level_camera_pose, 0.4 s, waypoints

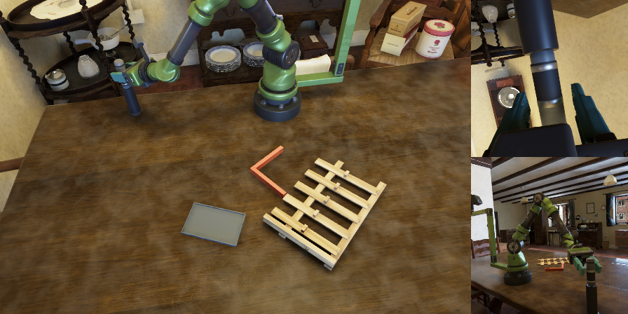R -388 580 900, -80 31 50, -53 0 -85, 52. Camera 1508, -3 74 67, 100 4 0
R403645475420531550447500415052

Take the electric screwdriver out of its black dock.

R403626476433548557435500424052
